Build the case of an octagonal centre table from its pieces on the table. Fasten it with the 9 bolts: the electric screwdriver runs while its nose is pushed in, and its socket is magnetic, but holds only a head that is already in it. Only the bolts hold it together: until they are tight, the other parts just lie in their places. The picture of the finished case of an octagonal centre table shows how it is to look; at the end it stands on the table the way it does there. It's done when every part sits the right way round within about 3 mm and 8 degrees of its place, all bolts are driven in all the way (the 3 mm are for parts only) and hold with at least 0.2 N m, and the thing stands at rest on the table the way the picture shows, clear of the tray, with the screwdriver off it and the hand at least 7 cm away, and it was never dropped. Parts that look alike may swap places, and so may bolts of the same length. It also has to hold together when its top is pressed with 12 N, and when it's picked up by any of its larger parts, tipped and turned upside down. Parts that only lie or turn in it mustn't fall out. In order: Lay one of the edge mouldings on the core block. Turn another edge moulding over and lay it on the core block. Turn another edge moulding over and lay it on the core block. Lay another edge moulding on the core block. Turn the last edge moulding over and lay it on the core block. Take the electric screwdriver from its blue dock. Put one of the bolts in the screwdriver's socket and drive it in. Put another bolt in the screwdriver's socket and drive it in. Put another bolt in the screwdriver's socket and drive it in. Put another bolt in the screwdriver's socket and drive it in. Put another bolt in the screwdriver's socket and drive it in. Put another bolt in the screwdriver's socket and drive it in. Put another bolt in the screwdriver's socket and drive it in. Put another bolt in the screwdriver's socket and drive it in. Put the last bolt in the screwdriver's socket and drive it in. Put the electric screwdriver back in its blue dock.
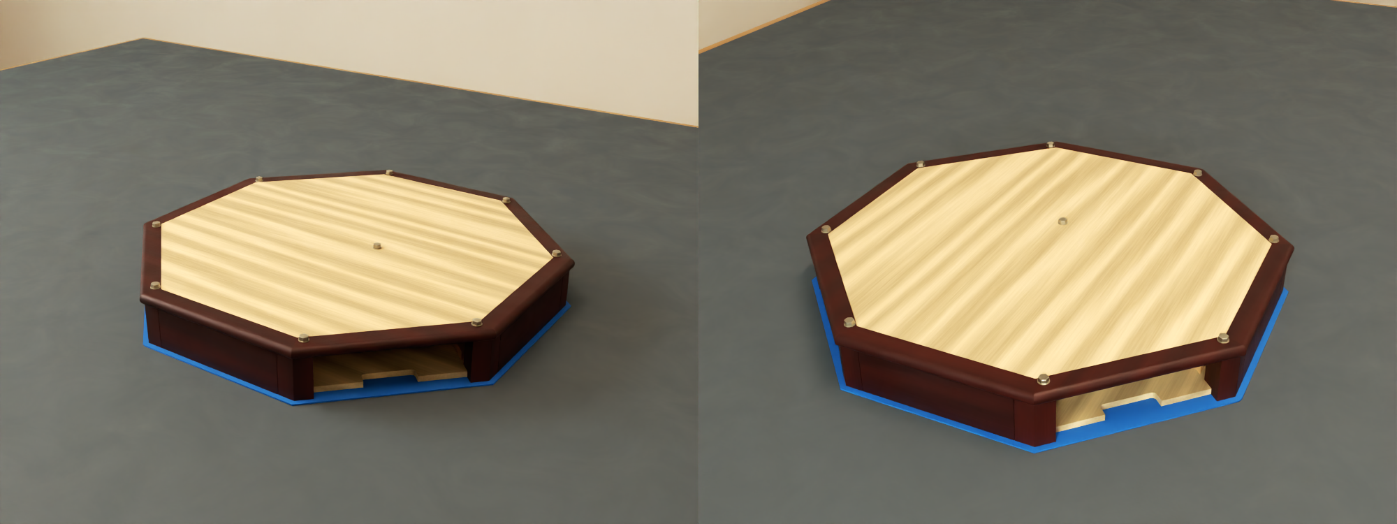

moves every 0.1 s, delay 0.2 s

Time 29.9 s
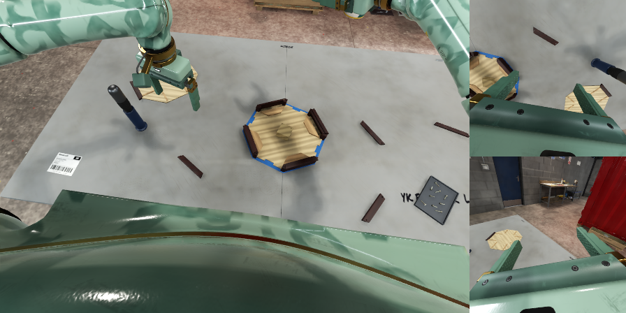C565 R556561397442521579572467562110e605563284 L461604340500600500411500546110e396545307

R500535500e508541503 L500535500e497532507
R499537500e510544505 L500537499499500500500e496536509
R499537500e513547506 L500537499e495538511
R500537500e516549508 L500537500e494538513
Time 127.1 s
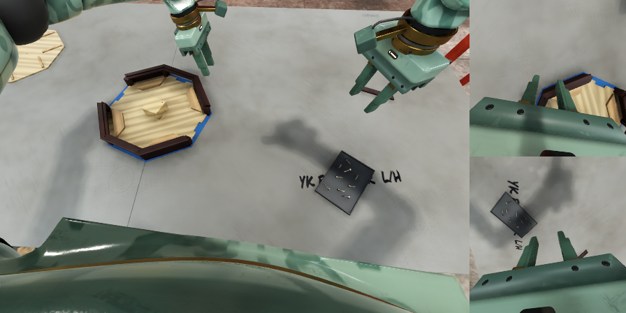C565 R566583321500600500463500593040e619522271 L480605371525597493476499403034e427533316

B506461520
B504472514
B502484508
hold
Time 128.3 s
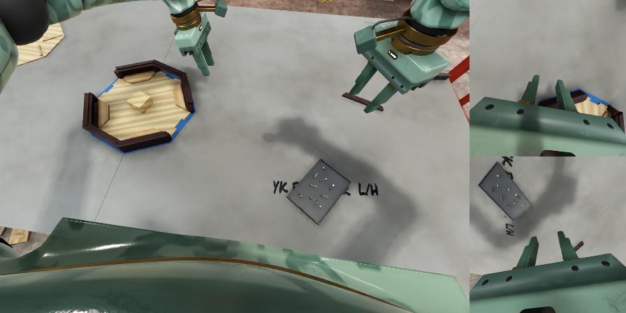C565 R566583321500600500463500593040e619522271 L480605371525597493476499403034e428533316

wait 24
R501500500500498500500
R505503504500492500500
R510508509500483500500
R517514515500470500500
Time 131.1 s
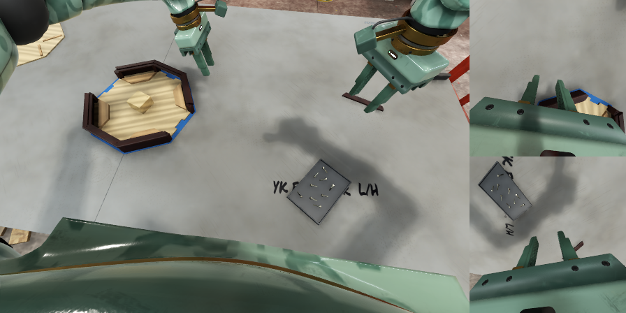C565 R567583321500600500460500592040e620522271 L480605371525597493476499403034e428533316

R522518520500460500500
R525520523501455500500
R526520524501454500500
R527520523501454500500
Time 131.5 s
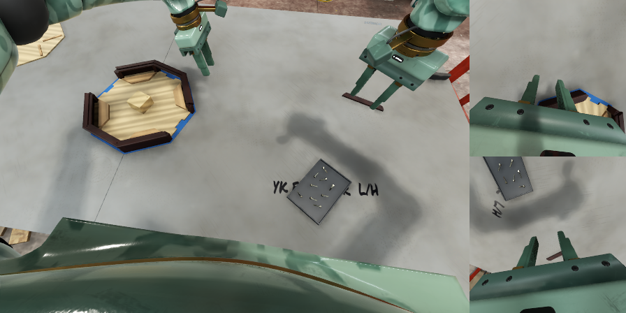C565 R574589328500600499423500563040e620531272 L480605371525597493476499403034e428533316

R527521523501454499500
R526521522501455499500
R525520522501456499500
R525520523501456500500
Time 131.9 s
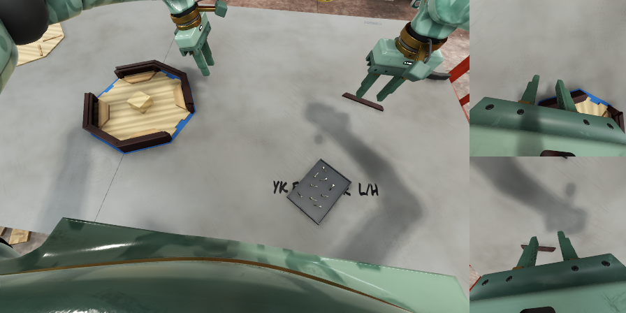C565 R586599339500600500400500500040e618540274 L480605371525597493476499403034e428533316

R526520524501455500500
R525520524501455499500
R523518521501459499500
R517513515501470499500
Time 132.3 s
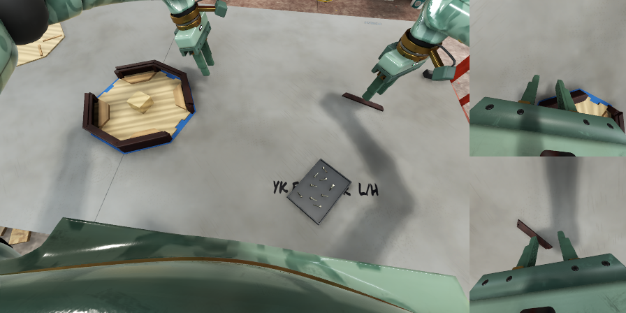C565 R597607349499600499421499439040e612548279 L480605371525597493476499403034e428533316

R511508510501481499500
R505503505501491499500
R501500501501497500500
hold
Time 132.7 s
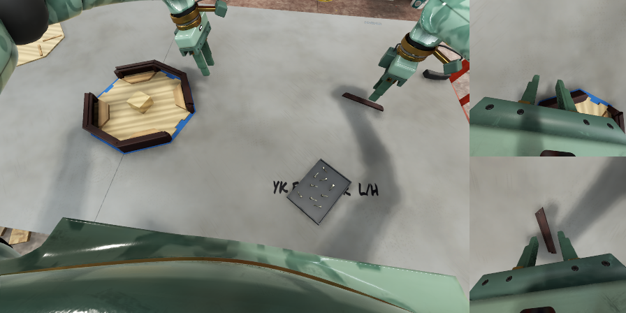C565 R603613355500600499451499413040e606550283 L480605371525597493476499403034e428533316

hold
hold
hold
hold
hold
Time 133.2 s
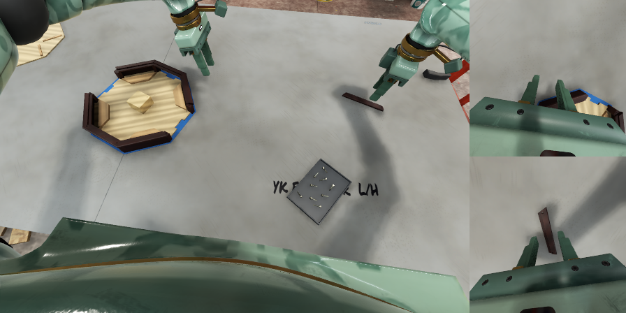C565 R603613355500600500452500412040e607550282 L480605371525597493476499403034e428533316

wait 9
R500501500
R500504500
R500508500
R501513500
R501516500
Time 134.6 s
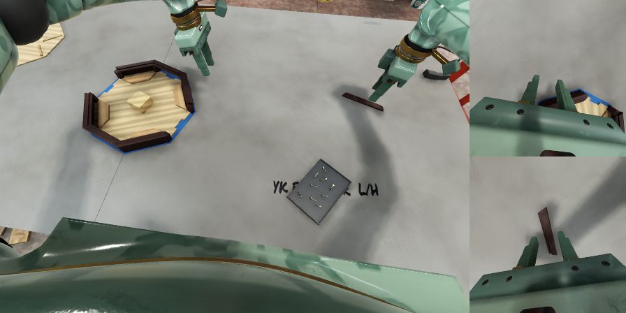C565 R603615355499600500452500412040e606551283 L480605371525597493476499403034e428533316

R500515500
R500513499
R500509499
R500507500
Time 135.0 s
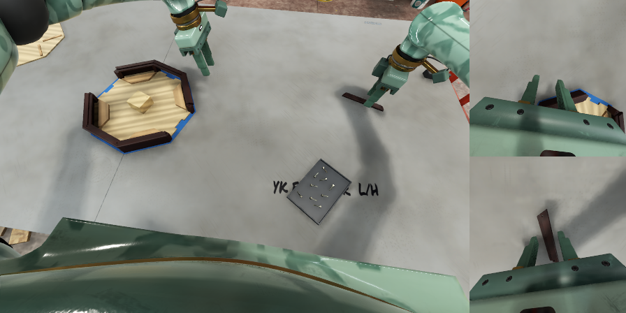C565 R603621355499600500452500412040e604554283 L480605371525597493476499403034e428533316

R500504500
R500502499
R500501499
hold
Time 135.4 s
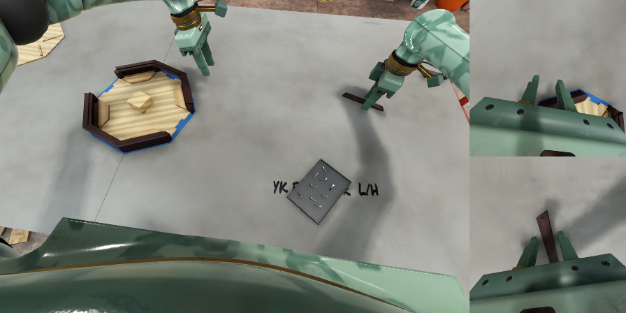C565 R603623355500600500452500412040e604555283 L480605371525597493476499403034e428533316

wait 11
L499497500501500502500
L498492500502500506500
R500500499500500500485 L498485500503500511500
L497479500504500515500
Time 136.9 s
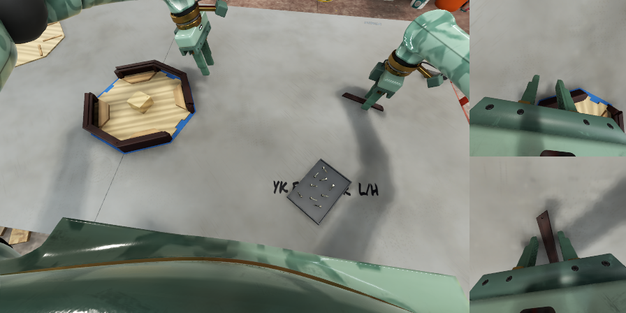C565 R603623355500600500452500412040e604555283 L479605371522597494476500403034e428533316

L497478501504500515500
L497484500503500511500
L498492500502500506500
hold
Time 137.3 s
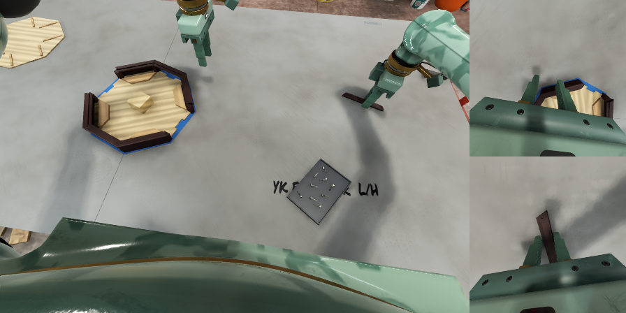C565 R603623355500600501452500413025e604555283 L478596371502600500476500403034e433524316

hold
R500500499500500500497
hold
hold
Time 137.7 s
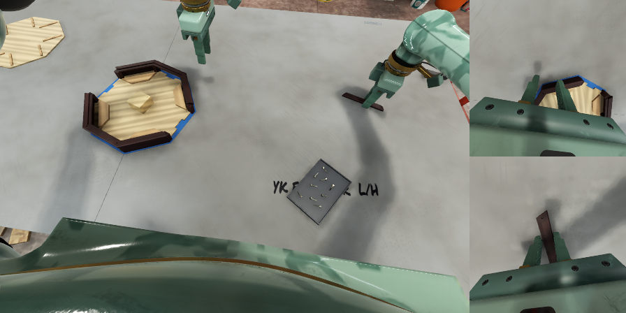C565 R603623355500600500452500413021e604555283 L478596371500600501476501403034e434523316

R500500499500500500497 L500499499
hold
R500499500500500500497
R500497500
R500493500
R499484499
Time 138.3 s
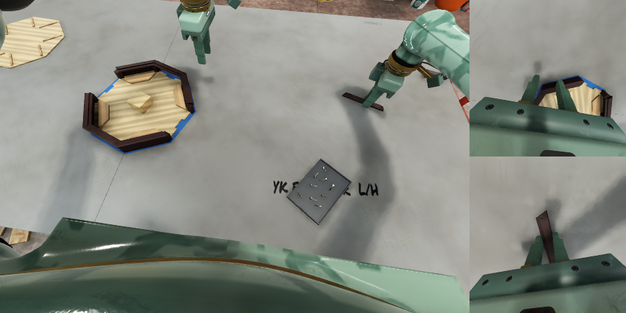C565 R603623355500600500452500412021e604555283 L478595371500600501476501403034e434523316

R499476499
R500469500
R500466500
R500471499e505483500
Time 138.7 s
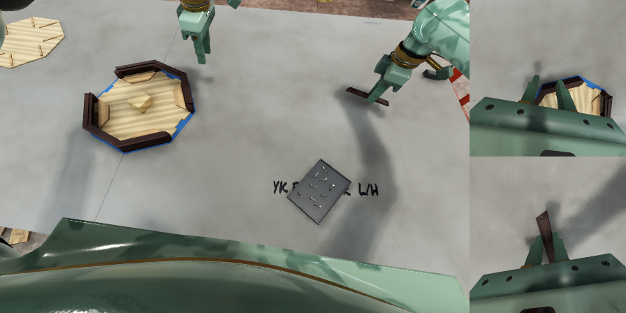C565 R603614355500600501452501412021e606551283 L478595371500600501476501403034e434523316

R499480499
R500489499
R500496500
R500499500
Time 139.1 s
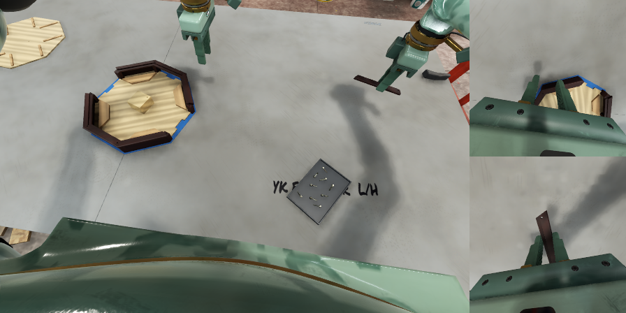C565 R603605355500600501452500412021e608547282 L478596372500600501476501403034e434523316

hold
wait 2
B500502500
B499507498
B498513497
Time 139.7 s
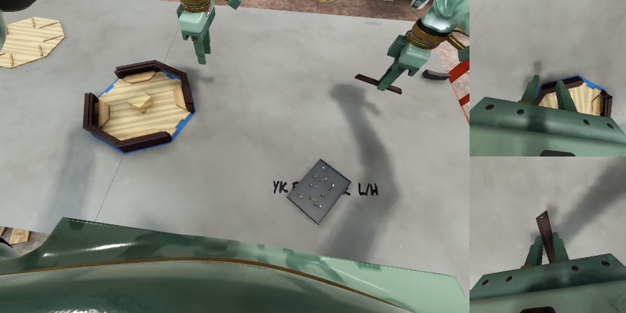C565 R603605355500600500452500412021e608547283 L478596372500600501476501403034e434523316

B498518496
B497524495
B496530493
B496535492
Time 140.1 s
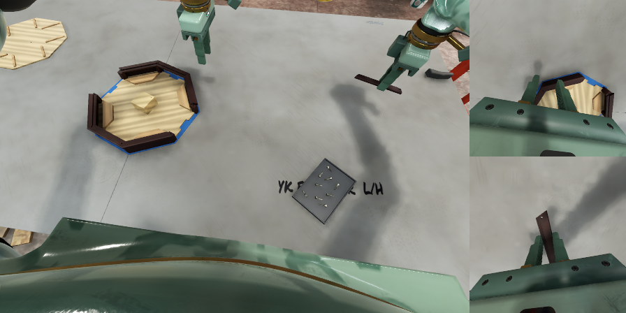C565 R603605355500600500452500412021e606547282 L478596372500600501476501403034e433523316

B495540491
B495545490
B494549489
B494553488
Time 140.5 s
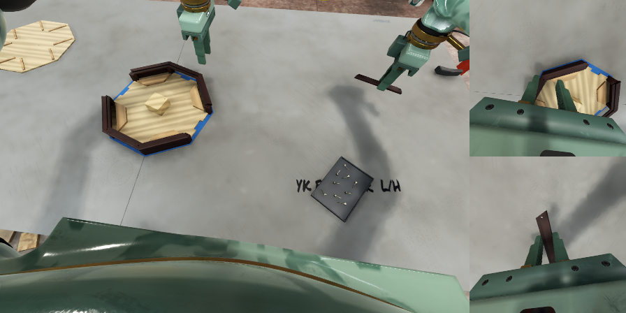C565 R603605355500600500452500412021e608547282 L478596372500600501476501403034e434523316

B493557487
B493560487
B493563486
B493565486
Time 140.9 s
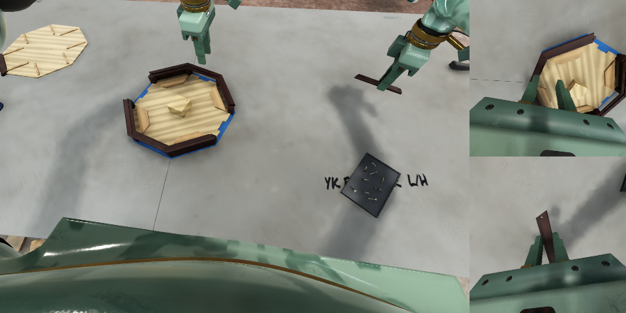C565 R603605355500600500452500412021e605547282 L478596371500600501476501403034e431523316

B492567485
B492569485
B492569485
B492569484
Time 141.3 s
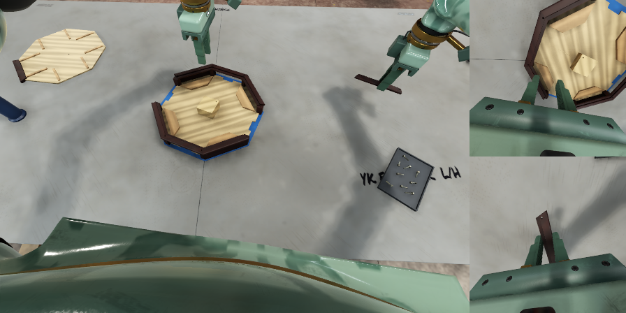C565 R603605355500600500452500412021e604547282 L478596371500600501476501403034e431523316

B492570484
B492569485
B492567485
B493566485
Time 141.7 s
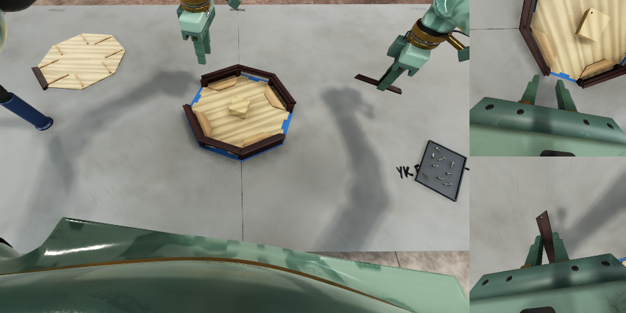C565 R603605355500600500452500412021e605547282 L478596372500600501476501403034e431523316

B493564486
B493561487
B493558487
B493554488
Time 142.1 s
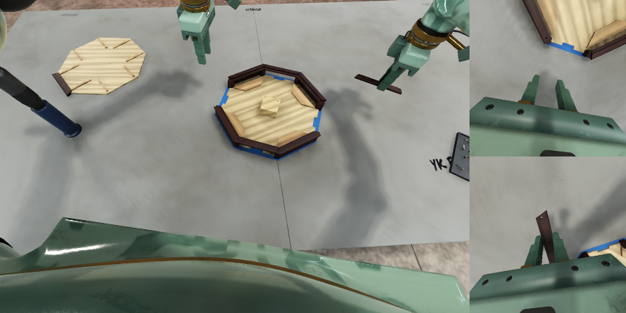C565 R603605355500600500452500412021e605547282 L478596371500600501476501403034e432523316

B494550489
B495546490
B495542491
B496536492
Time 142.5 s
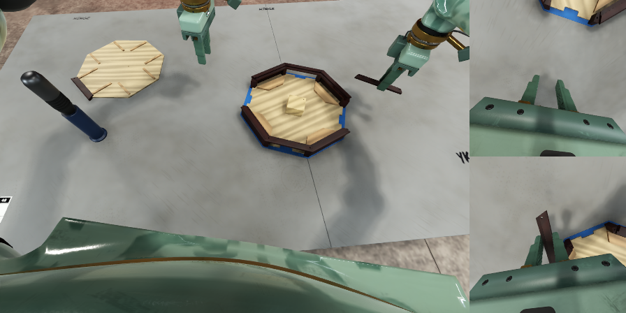C565 R603605355500600500452500412021e606547282 L478596372500600501476501403034e432523316

B496531493
B497526494
B498520495
B498514497
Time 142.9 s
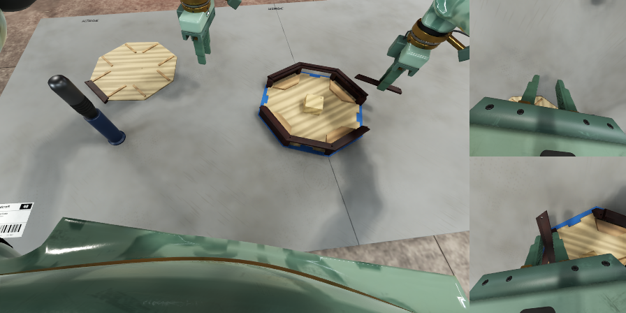C565 R603605355500600500452500412021e607547282 L478596371500600501476501403034e433523316

B498509498
hold
hold
hold
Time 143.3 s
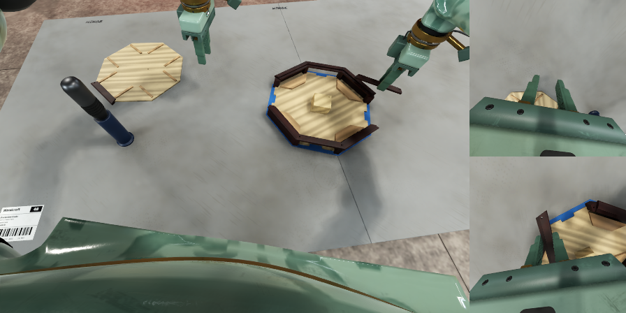C565 R603605355500600500452500412021e608547283 L478596372500600501476501403034e434523316

hold
hold
hold
hold
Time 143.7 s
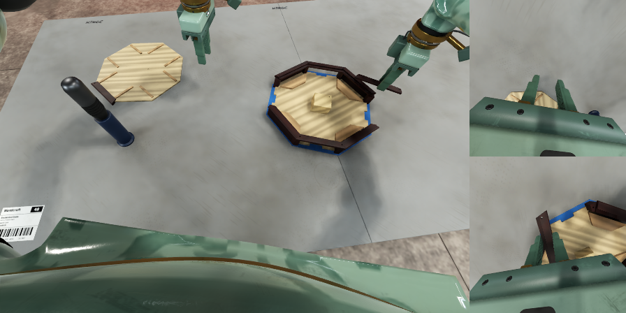C565 R603605355500600500452500412021e608547283 L478596371500600501476501403034e434523316

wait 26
R500499499500499500500
R500499498500492500500
R500500496500484500500
R499500493500472500500
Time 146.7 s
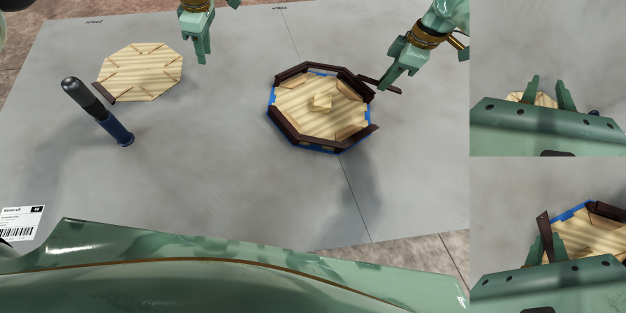C565 R603605355500600500453500412021e608547282 L478596372500600501476501403034e434523316

R499500491500461500500
R499500491500455500500
R499501490500454500500
R499501490500454500500
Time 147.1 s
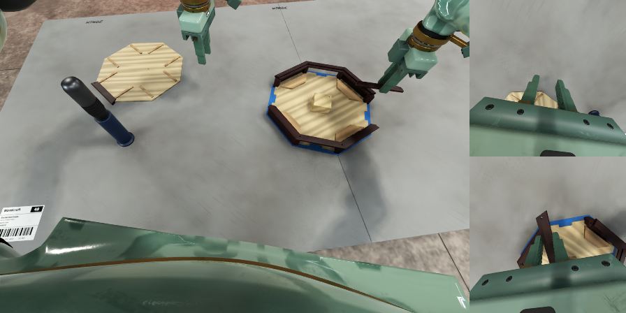C565 R603605352500600500498500400021e611549280 L478596372500600501476501403034e434523316

R498501490500453500500
R499500489500451500500
R499501489500451500500
R499503490500456501500
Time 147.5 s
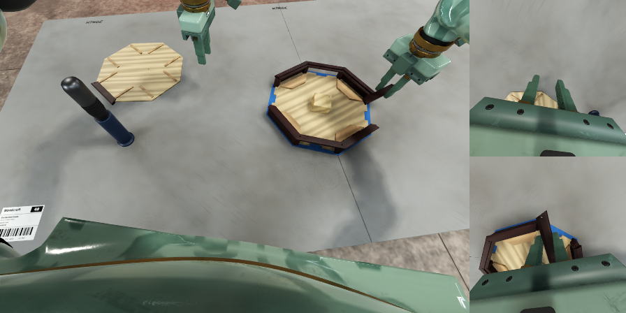C565 R602606348500600500563500422021e614552276 L478596372500600501476501403034e434523316

R499507492500464500500e504504494
R499512495500477500500
R500516498500489500500
R500514499
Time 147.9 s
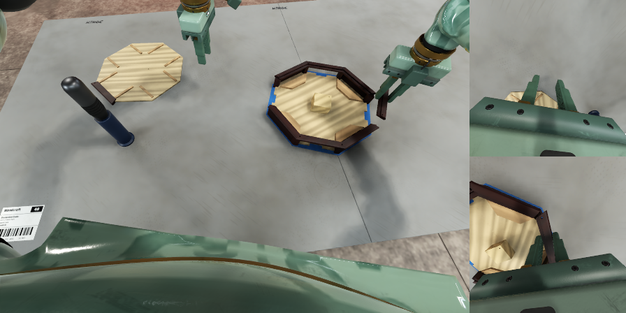C565 R602609344500600500596500471021e616554273 L478596372500600501476501403034e434523316

R500510499
hold
R499501499500500500500
hold
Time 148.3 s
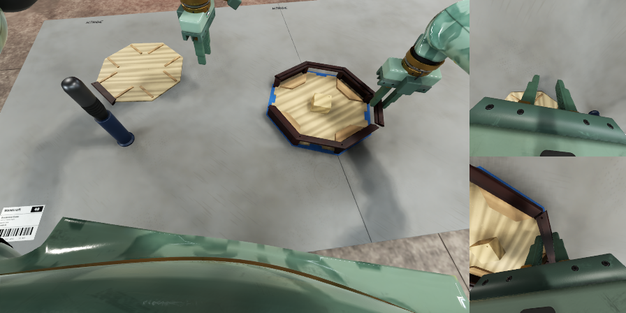C565 R602614344500600500597500477021e615557273 L478596372500600501476501403034e434523316

hold
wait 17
R500501500500500501500
R500503500
R499503500500500501500
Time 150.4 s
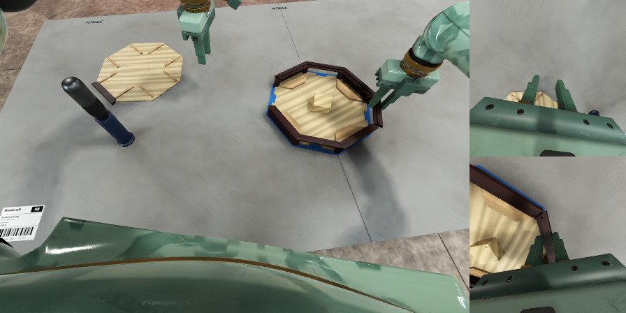C565 R602614344499600500597501477021e615557273 L478596372500600501476501403034e434523316

R497502500501500501500
R496501500
R497500500
hold
